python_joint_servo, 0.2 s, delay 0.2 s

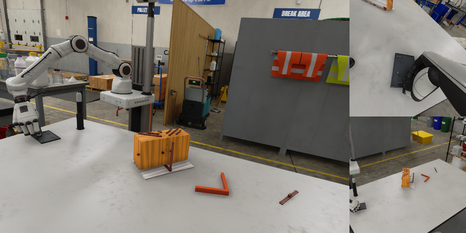R joints 10 59 74 -122 -68 105, 670 17 2, -27 -1 -96, 41 90 -12, 0, tips 24 56 155, 26 77 157, 9 62 105, -14 57 94, -30 55 85. Torso joints 534. Base. Camera 1133 1188 503, -81 -51 -30, -55 83 10
arm.servo_j([0.171, 1.024, 1.290, -2.135, -1.194, 1.824])
arm.gripper.move(0.000)
arm.move_thumb(0.024, 0.056, 0.155)
arm.move_index(0.026, 0.077, 0.157)
arm.move_middle(0.009, 0.062, 0.105)
arm.move_ring(-0.014, 0.057, 0.094)
arm.move_little(-0.030, 0.055, 0.085)
torso.move(0.534)
base.move(0.000, 0.000, 0.000)

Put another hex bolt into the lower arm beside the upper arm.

arm.servo_j([0.170, 1.013, 1.295, -2.136, -1.200, 1.832])
arm.move_thumb(0.024, 0.057, 0.154)
arm.move_middle(0.009, 0.062, 0.102)
arm.move_ring(-0.014, 0.057, 0.091)
arm.move_little(-0.030, 0.056, 0.082)
